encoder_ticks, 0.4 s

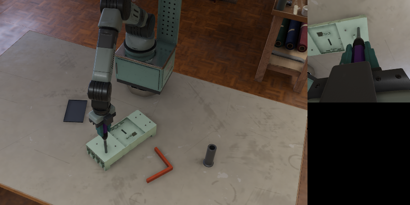R joints -2 42 9 88 -7 51 -54, 538 44 223, -1 0 -100, 92 -39 -1, 27. Camera 1345 531 1347, -66 -23 -72, -37 93 4
2028,2531,2151,3047,1963,2629,1438,27

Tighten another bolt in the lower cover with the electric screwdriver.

2026,2530,2148,3057,1960,2615,1441,0
